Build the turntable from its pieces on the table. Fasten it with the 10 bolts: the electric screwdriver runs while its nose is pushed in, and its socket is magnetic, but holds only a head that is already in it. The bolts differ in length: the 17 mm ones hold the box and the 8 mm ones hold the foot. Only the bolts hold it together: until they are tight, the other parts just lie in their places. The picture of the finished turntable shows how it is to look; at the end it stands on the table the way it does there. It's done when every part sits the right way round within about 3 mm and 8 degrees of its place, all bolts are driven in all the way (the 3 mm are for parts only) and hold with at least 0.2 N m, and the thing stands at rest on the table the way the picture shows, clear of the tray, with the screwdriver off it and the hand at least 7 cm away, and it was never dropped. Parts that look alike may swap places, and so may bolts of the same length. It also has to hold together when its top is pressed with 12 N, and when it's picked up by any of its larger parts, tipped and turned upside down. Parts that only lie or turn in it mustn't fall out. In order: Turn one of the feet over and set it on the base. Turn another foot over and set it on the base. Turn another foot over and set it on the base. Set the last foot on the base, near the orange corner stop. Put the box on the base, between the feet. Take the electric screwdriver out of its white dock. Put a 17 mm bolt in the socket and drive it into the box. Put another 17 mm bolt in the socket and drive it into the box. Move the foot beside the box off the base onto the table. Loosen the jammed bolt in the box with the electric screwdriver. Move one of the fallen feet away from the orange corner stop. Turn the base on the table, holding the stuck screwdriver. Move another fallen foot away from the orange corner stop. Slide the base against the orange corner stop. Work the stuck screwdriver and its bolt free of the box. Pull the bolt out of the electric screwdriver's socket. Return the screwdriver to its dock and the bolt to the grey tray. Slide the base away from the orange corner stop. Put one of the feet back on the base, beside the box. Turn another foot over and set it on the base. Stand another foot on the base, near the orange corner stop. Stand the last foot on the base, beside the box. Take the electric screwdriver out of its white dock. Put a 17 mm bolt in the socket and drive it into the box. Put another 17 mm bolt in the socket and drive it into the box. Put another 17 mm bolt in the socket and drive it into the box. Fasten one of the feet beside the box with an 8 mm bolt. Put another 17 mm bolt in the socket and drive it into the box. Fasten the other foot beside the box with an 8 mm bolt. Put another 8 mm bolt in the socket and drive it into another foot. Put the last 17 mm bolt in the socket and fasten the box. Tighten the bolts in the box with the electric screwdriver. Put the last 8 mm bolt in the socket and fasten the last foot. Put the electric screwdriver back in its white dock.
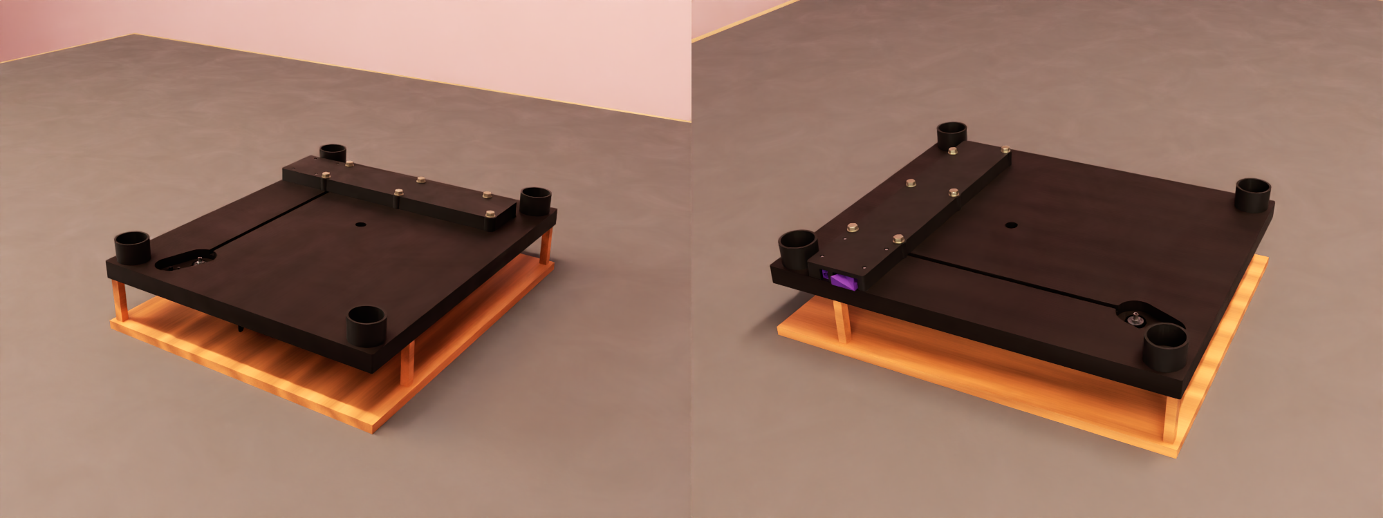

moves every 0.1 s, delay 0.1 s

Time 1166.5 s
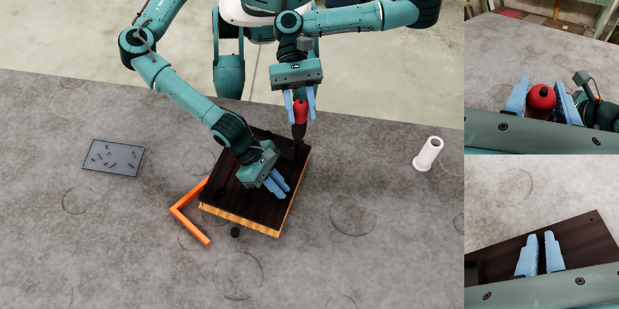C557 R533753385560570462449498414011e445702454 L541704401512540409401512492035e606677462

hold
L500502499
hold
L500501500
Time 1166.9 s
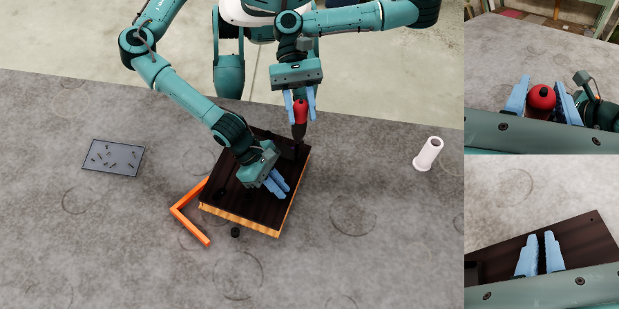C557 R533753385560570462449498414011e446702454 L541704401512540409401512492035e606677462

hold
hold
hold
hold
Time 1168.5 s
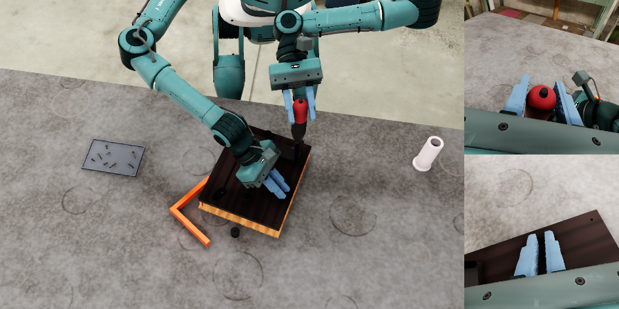C557 R533753385560570462449497414011e445702454 L541704401512540409401512492035e606677462

hold
hold
hold
hold
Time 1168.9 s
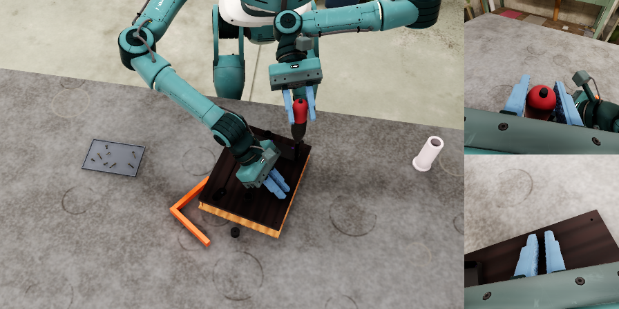C557 R533753385560570462449497414011e445702454 L541704401512540409401512492034e606677462

hold
hold
hold
hold
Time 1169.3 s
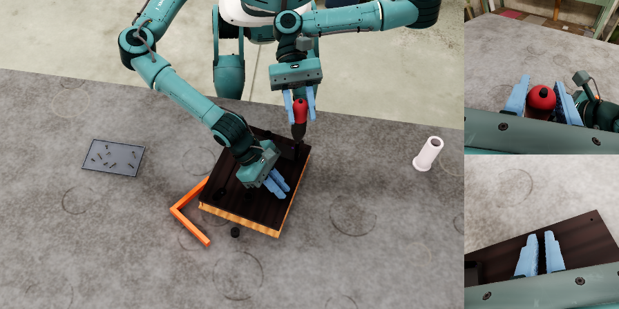C557 R533753385560570462449497414011e445702454 L541704401512540409401512492035e606677462

hold
hold
hold
hold
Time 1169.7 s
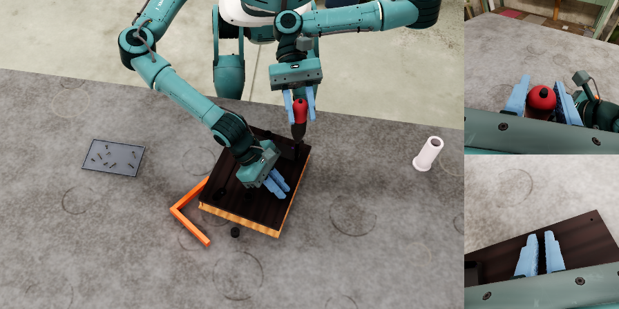C557 R533753385560570462449497414011e445702454 L541704401512540409401512492035e606677462

hold
hold
hold
hold
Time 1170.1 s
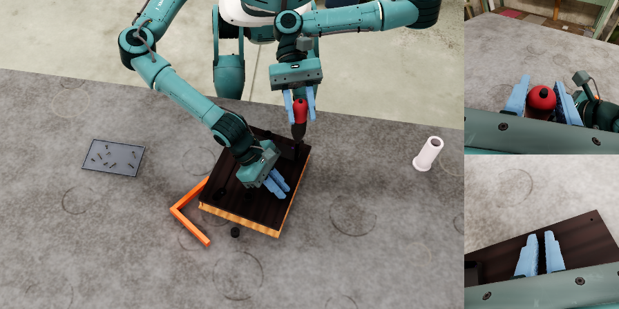C557 R533753385560570462449497414011e445702454 L541704401512540409401512492035e606677462

hold
hold
hold
hold
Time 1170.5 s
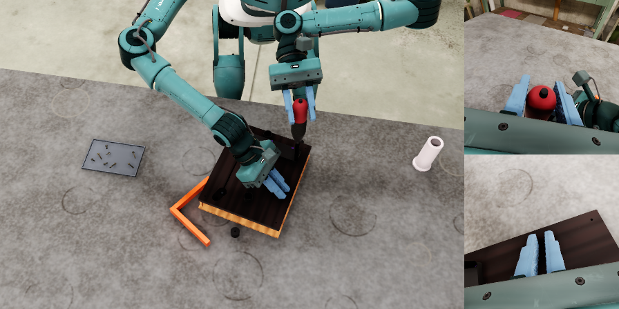C557 R533753385560570462449497414011e445702454 L541704401512539409401512492035e606677462

hold
hold
hold
hold
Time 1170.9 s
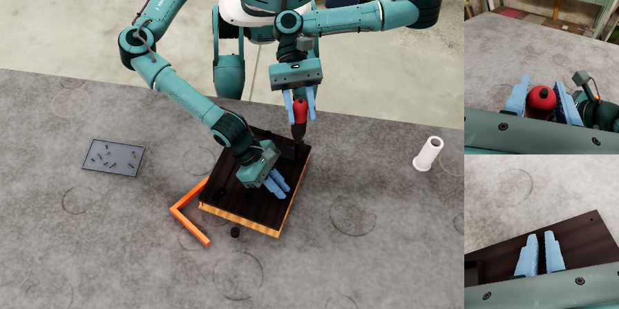C557 R533753385560570462449497414011e445702454 L541704401512540409401512492035e606677462

hold
hold
hold
hold
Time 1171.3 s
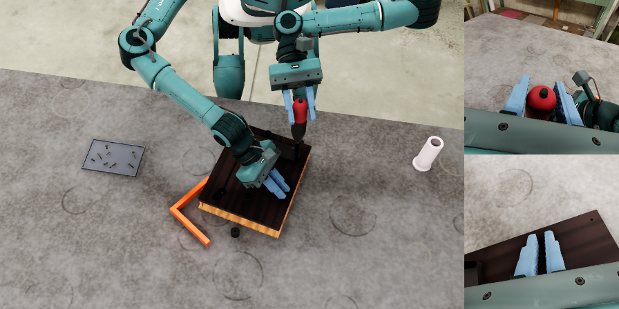C557 R533753385560570462449497414011e445702454 L541704401512539409401512492034e606677462

hold
hold
hold
hold
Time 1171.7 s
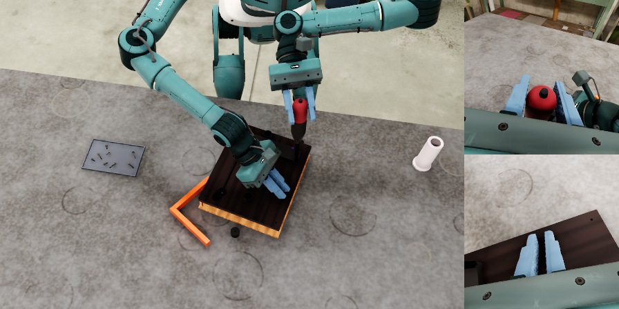C557 R533753385560570462449497414011e445702454 L541704401512539409401512492035e606677462

hold
hold
hold
hold
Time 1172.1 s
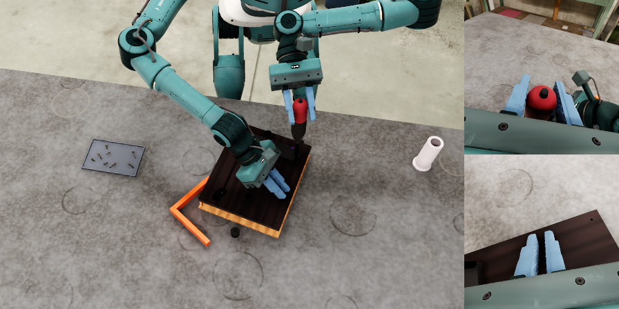C557 R533753385560570462449497414011e445702454 L541704401512540409401512492034e606677462

hold
hold
hold
hold
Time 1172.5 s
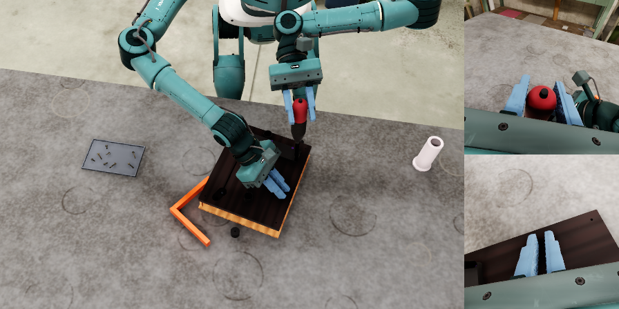C557 R533753385560570462449497414011e445702454 L541704401512540409401512492034e606677462

hold
hold
hold
hold
